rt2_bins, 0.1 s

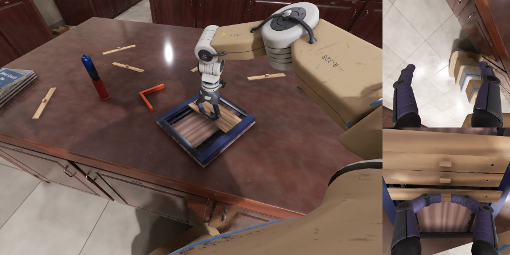R 492 -325 31, -3 0 -100, -97 -24 3, 13, tips 0 -15 129, 0 14 130. L 413 372 259, 0 0 -100, 18 -98 0, 126, tips 0 75 146, 0 -74 147. Base. Head -28 50. Camera 95 -36 547, 56 -30 -77, -47 -88 0

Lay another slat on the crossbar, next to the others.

0 129 128 127 128 129 128 255 128 128 128 128 128 128 128 128 128 128 128 128 0 128 128 128 128 128 128 128 128 128 128 128
